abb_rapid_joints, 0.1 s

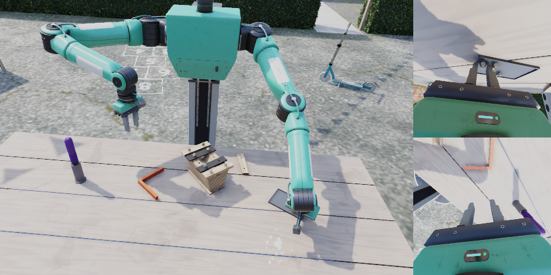R joints 96 56 -105 122 -93 79 5, 483 -250 1011, 0 0 -100, 87 -50 0, 37. L joints 66 21 -93 21 -103 95 153, 657 451 783, -49 27 -83, -49 -87 1, 21. Torso joints 709. Base. Camera 1412 95 1659, -81 -4 -59, -7 100 4
T_ROB_R: MoveAbsJ [96.2,56.2,-105.5,121.7,-92.5,79.4,5.0], vmax, fine, tool0;
T_ROB_R: g_MoveTo 37.1;
T_ROB_L: MoveAbsJ [66.1,21.1,-92.7,21.3,-103.5,95.0,153.4], vmax, fine, tool0;
T_ROB_L: g_MoveTo 20.6;
Set_torso [708.8];
Set_base [0.0,0.0,0.0];

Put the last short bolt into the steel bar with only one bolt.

T_ROB_L: MoveAbsJ [66.1,21.2,-92.7,21.5,-103.5,95.1,153.5], vmax, fine, tool0;
T_ROB_L: g_MoveTo 0.0;
